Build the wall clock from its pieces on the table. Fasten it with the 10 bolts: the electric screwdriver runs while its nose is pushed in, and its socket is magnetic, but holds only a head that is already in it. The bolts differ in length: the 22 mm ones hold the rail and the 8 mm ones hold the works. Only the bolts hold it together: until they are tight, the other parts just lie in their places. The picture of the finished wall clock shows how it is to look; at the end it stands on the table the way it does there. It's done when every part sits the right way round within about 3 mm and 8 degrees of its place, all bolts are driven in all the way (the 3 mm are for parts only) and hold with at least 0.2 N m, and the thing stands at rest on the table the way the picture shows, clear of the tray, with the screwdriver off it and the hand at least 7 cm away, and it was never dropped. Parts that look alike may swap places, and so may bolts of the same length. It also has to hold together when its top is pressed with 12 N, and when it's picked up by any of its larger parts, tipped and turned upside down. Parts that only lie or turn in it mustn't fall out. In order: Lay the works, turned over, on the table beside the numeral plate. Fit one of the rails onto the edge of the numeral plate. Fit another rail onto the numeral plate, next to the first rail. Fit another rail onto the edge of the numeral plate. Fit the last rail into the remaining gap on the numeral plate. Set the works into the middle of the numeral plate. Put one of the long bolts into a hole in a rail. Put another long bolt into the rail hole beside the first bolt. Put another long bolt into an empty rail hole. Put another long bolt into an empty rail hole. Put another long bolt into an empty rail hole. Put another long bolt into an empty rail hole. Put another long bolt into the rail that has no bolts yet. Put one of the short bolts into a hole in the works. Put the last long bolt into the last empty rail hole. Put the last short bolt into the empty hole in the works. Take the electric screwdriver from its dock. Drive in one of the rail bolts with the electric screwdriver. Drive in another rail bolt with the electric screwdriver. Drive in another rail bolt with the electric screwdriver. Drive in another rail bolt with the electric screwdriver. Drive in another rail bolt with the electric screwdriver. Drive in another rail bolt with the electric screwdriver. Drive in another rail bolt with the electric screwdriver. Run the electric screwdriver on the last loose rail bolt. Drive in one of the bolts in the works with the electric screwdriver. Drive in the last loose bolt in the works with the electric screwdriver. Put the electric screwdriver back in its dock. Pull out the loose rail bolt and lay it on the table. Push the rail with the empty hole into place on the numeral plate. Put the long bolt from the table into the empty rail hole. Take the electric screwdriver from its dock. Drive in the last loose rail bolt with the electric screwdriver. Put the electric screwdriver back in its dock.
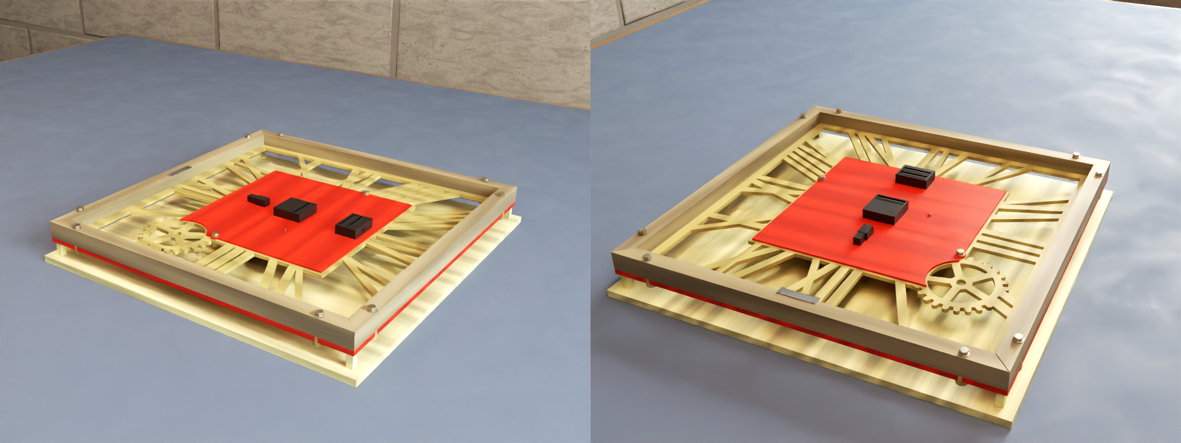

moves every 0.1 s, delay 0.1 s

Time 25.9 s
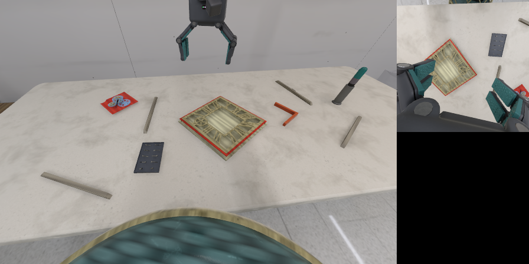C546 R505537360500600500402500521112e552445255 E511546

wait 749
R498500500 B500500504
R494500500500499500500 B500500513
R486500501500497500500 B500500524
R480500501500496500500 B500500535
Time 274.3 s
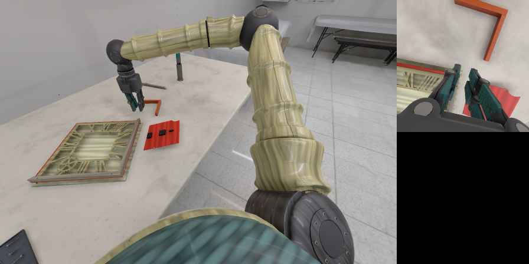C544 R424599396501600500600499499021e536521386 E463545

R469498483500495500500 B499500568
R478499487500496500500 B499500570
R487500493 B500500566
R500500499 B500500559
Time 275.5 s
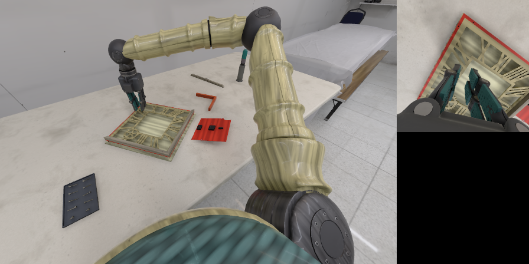C544 R431598399500600500600500495021e550522385 E463545

hold
R501500500
R500500500
hold
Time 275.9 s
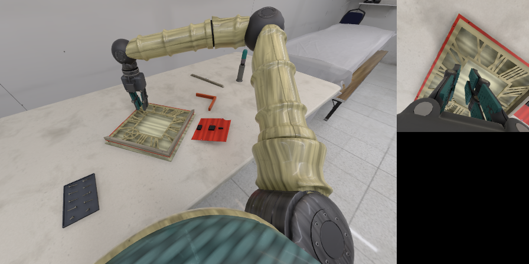C544 R432598400500600500600500495021e550522385 E463545

hold
hold
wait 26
R500494499
R500484499
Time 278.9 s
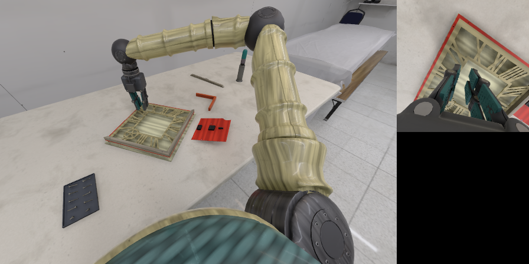C544 R432597399500600500600500495021e550521385 E463545

R505479505500504500515
R515482516500510500500
R524490524500515500500e521501498
R528498528500518500500
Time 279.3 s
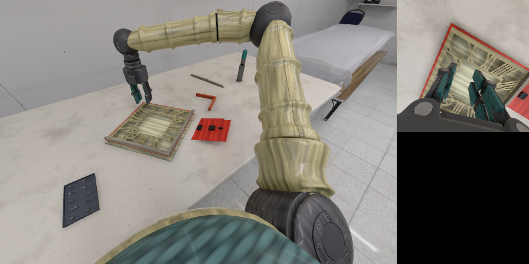C544 R438590405500600500598500482037e556519384 E463545

R529502529500519500500
R529503530500519500500e522506499
R529502530500519500500
R527502530500519499500
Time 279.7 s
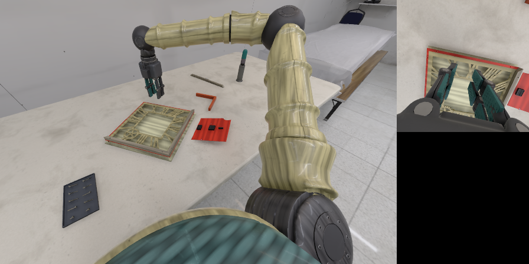C544 R451591418499600500589500454036e566521383 E463545

R526501529501519499500e516504499
R526501527501518500500
R528503528500518500500
R528503528500519500500
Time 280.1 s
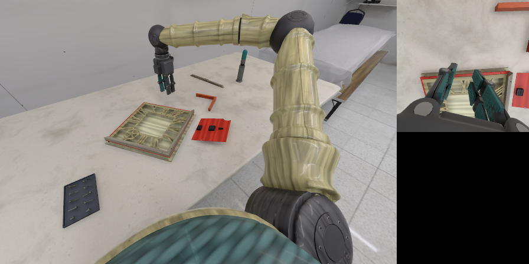C544 R463593431500600500573500431036e572523382 E463545

R527503528500519499500e513506498
R527502529501518499500
R527503530501519500500
R528502530500519500500e510506499
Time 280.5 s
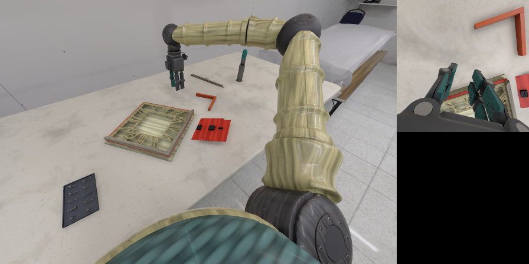C544 R475594443500600500550500414036e578525381 E463545

R528501530500519500500
R527501531501518500500
R526500530501518499500e505504500
R527500528500519499500
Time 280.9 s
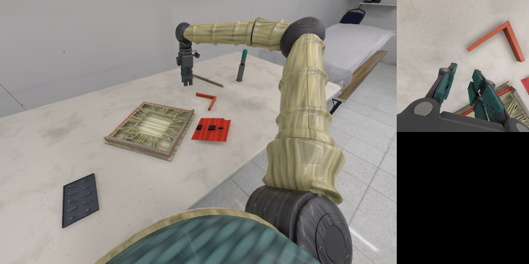C544 R488594457500600500524500403036e581528381 E463545

R527501527500519500500
R526502528501519500500
R525501528501519499500e500504502
R525501527501518499500
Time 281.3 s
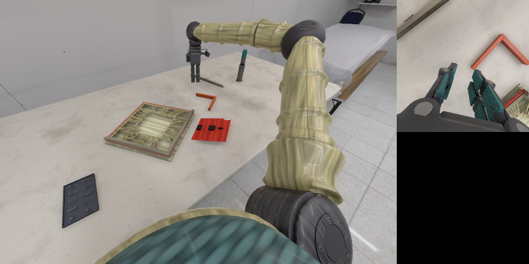C544 R499595469500600499496499400036e582529381 E463545

R527501528501518500500
R529501529500519500500
R528501529500519499500e494507504
R527502530501519499500
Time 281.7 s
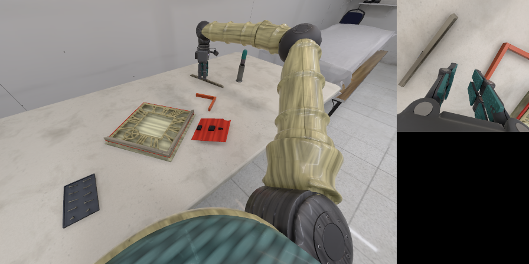C544 R512596481500600499468499405036e580532383 E463545

R527504530501519500500
R527504530501518500500
R525508528501517499500
R523514526501516499500
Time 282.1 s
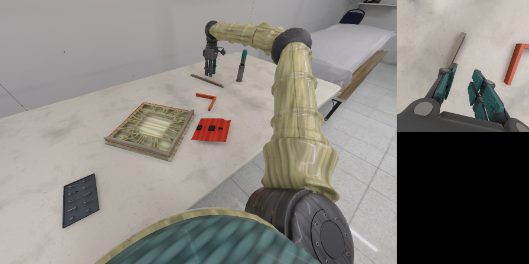C544 R524599494500600500443499418036e575535385 E463545

R517519519500512500500
R508520508500506500500e498514504
R501516500
R500507498
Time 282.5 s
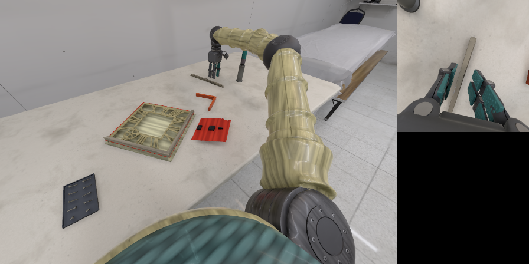C544 R529607499499600499434499425036e572540387 E463545

hold
hold
hold
hold
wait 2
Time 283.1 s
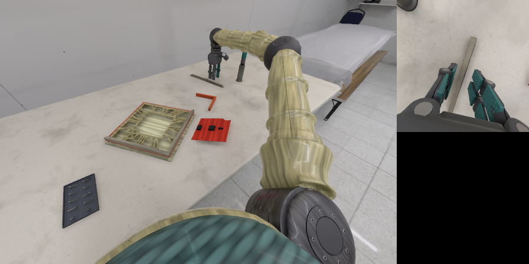C544 R529607499500600499435499424036e573540387 E463545

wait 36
R499500500501500500489
R497506501
R495513503
R493518504
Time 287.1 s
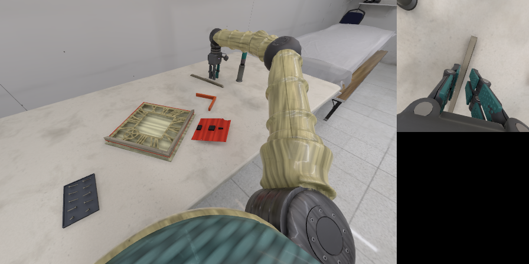C544 R528609500500600500435500424025e572541388 E463545

R493519504
R496516502
R498511501
R499506500
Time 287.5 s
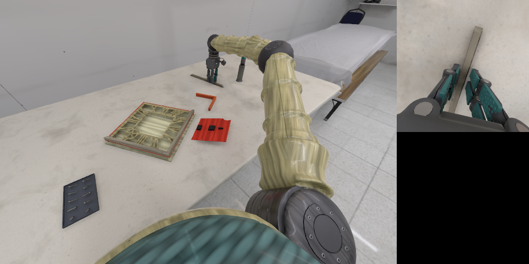C544 R526617501500600500435500424025e569544389 E463545

hold
R499501499500500500475
hold
hold
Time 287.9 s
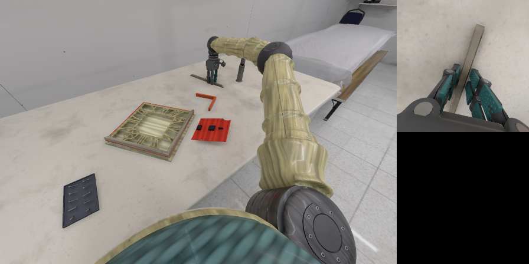C544 R526618501500600500435500424015e568544390 E463545

hold
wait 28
R499497500
R499488499
R498478495501501499500
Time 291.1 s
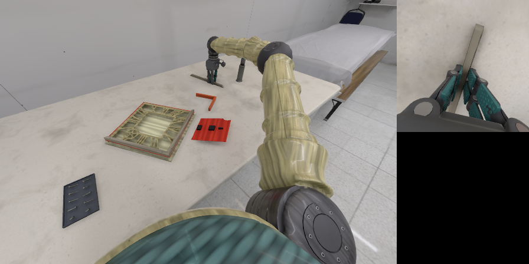C544 R526617501500600500435500424015e568543389 E463545

R491470485502502497500e511481493
R483471474503502494500
R477482465504503491500
R474494459505504490500e512477489
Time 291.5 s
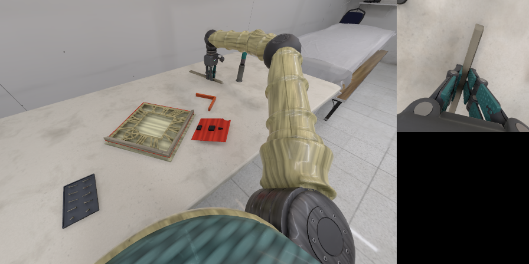C544 R520606494506600504433507426015e574533385 E463545

R472498456505504490500
R472497456505504491500
R472494455505504491500e497478492
R472492453505504490500
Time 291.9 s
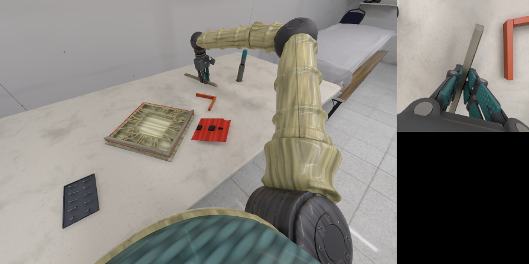C544 R509605475521597512431523432015e576523381 E463545

R471495452505504490500e487479494
R470497452506504490500
R471498454506504490500e477479495
R473497455506504490500
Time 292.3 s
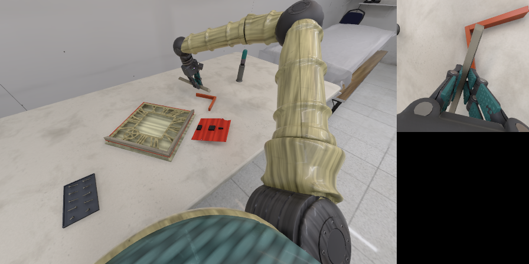C544 R496603455536591519432540439015e569514378 E463545

R474497454506504491500e471480495
R473496453506504491500
R472495454507504491500e463481494
R471495455507503490500
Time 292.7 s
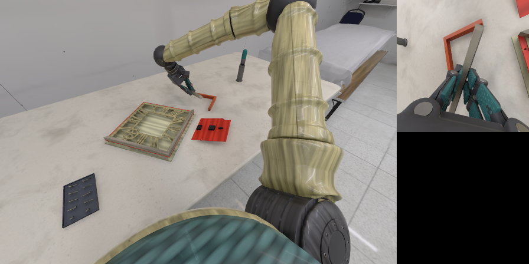C544 R485602436549583525435554447015e555504376 E463545

R471496458507503490500e455484493
R471496459507504491500
R471498456507504491500e452487491
R471498453507503491500
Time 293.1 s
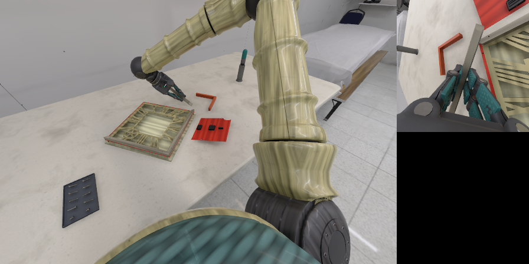C544 R473600418561572532441569457015e535497372 E463545

R470497452507503491500e448490487
R469496453507503491500
R469497455508503491500e445495483
R470497456508503491500
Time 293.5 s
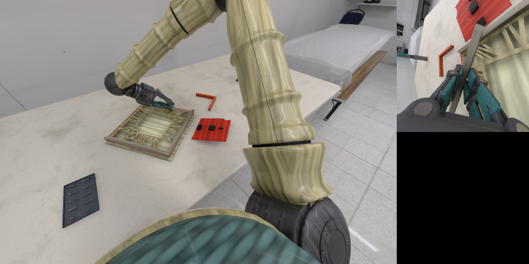C544 R460598398572560537450580468015e512493366 E463545

R472498459508502491500e448499480
R475500464507502493500
R481512472505502495500e451497472
R488521482503501497500e451494467
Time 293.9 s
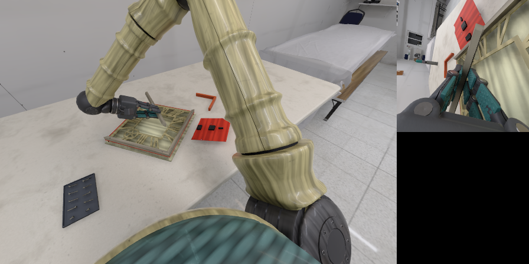C544 R448598382579546540459589479015e490492356 E463545

R495523491e462496472
R500519498500500500500e477498482
R502510501
hold
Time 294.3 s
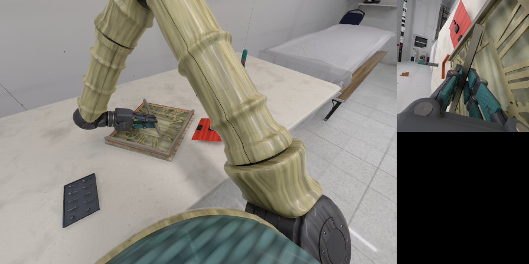C544 R446607379580543541461590481015e478492348 E463545

R500499499
hold
hold
hold
hold
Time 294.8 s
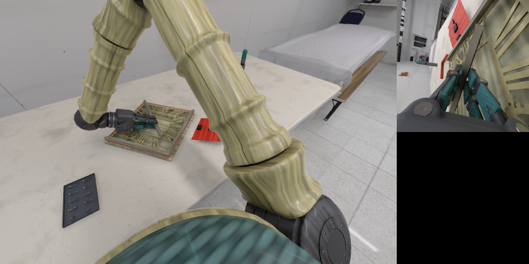C544 R447607378580544541461590480015e479491348 E463545

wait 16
R500502500
R500507500
R500509500
R500507500
R500503500
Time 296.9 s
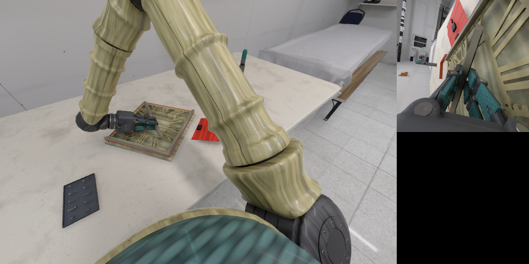C544 R447610379580543541461590480015e477493348 E463545

hold
R500500500500500500515
R500500500500500500505
hold
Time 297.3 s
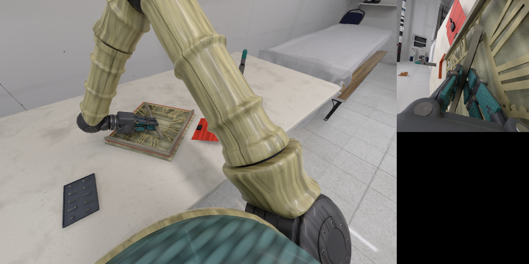C544 R447611379580544541461590480029e477493349 E463545

hold
hold
hold
hold
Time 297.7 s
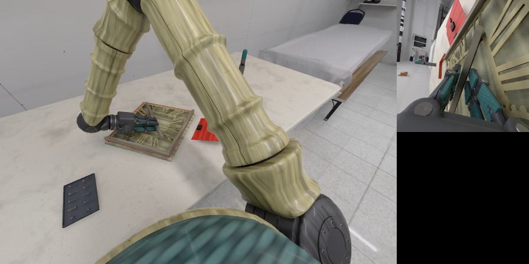C544 R447611379580544541461590480020e477493349 E463545

R499500499
R499501499
R499501499
hold
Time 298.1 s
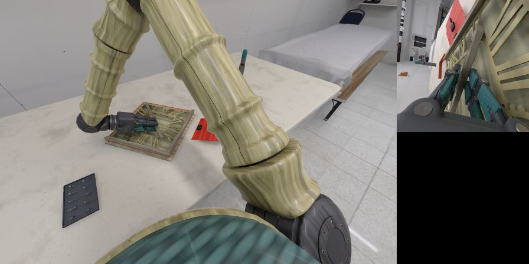C544 R446611378580544541461590480020e477494349 E463545

hold
hold
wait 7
R498499499500500500503
R493497496
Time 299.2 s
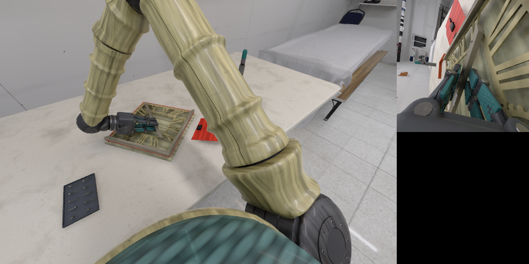C544 R446611378580544541461590480023e476494348 E463545

R488494494499500501508
R485490492498500504500
R487487493496500508500e516490503
R494488495493500513500
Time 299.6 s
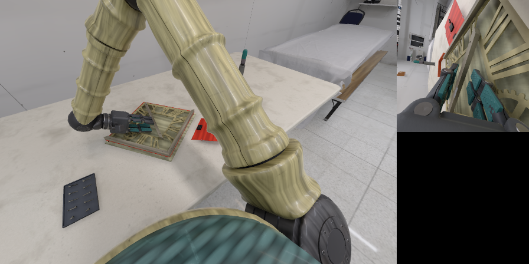C544 R440607376577550539456587478031e478491347 E463545

R501490497492500516500
R503490498491500517500e548485516
R503489498491501517500
R503490499491501517500
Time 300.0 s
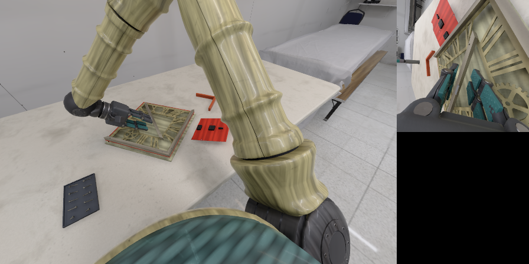C544 R441603374562571532436570468031e497485353 E463545

R503491499491500517500e553496517
R505493499490500517500
R507496501490500517500
R509497502491500517500
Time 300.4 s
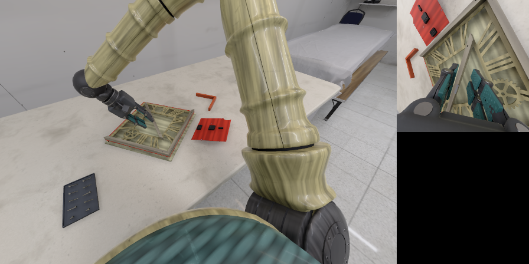C544 R443600374542588521421547460031e520484360 E463545

R509498502491500517500e558511519
R510500502491500517500
R511500503491501517500
R510499502491501517500e559523516
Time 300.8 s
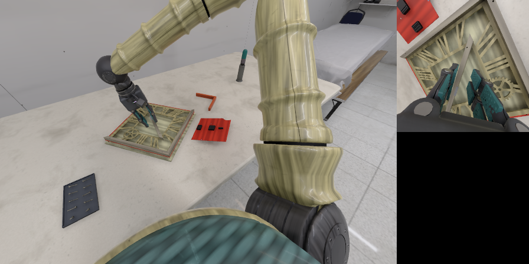C544 R447600375518598509412520456031e544489366 E463545

R508501502492500515500
R506509502494500511500
R503511500496500506500
R501507498
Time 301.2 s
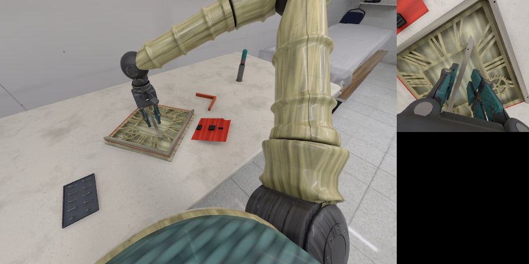C544 R450602376501600500411501455031e560498371 E463545

hold
hold
hold
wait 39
R500500500500500500492
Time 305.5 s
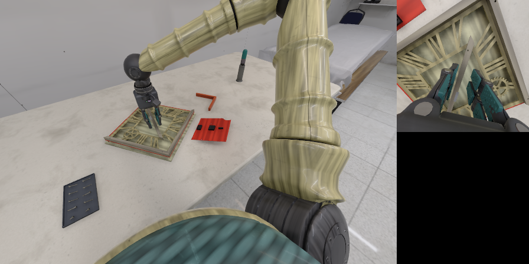C544 R450603375501600500411500455031e560498371 E463545

R501505501
R502512501
R502515501500501501500
R501513500
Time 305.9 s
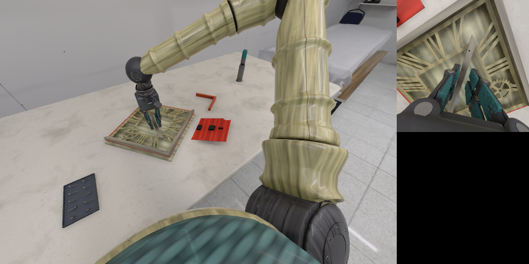C544 R451607376500600500410500456023e560499372 E463545

R501508499e499505504
R500503499
hold
hold
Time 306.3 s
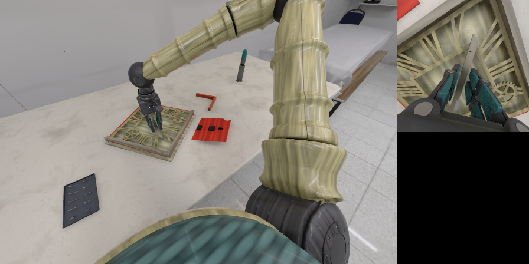C544 R451610376500600500410500456023e560501373 E463545

R500500500500500500478
hold
hold
hold
hold
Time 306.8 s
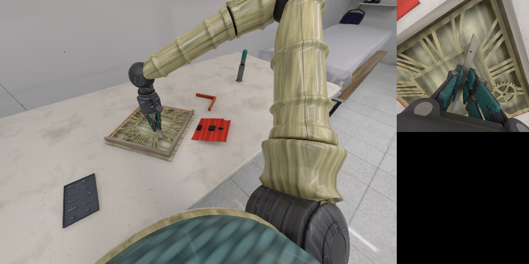C544 R451610376500600500410500456012e560501373 E463545

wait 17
R499497499
R499488499
R499478500500499500500
R496469503500495500500e506495494
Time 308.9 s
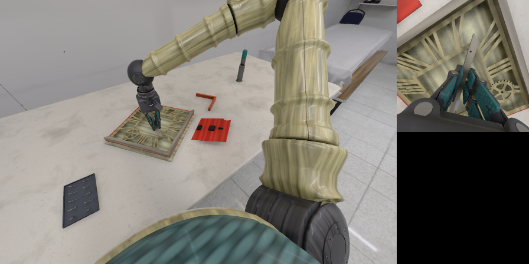C544 R450605376499600500410499456012e561499371 E463545

R492466506500490499500
R490477509500485499500
R490490509500482500500e496506506
R491498509500481500500
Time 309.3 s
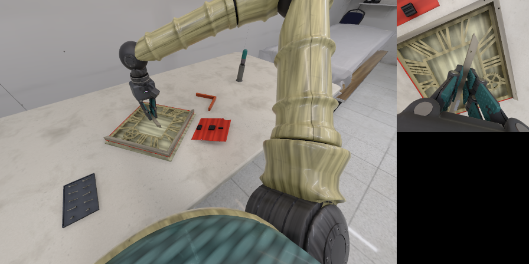C544 R447594379500600500422500438012e561499372 E463545

R491500510500481500500
R490500509500481501500
R490500509500481501500e494511508
R490500510501481500500
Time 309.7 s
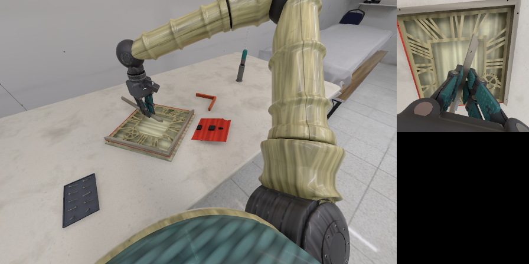C544 R443595384500600499442499418012e558503375 E463545

R489500510501481500500
R488499509500481500500e492510506
R489499509500481500500
R491501511500481500500
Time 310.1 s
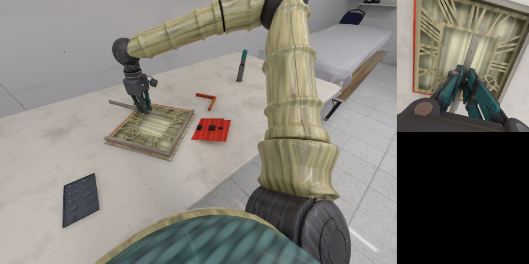C544 R438594388500600499468499405012e554506377 E463545

R490500510500481501500
R489500509500481501500
R489500510501481501500e492509506
R489500510501481500500
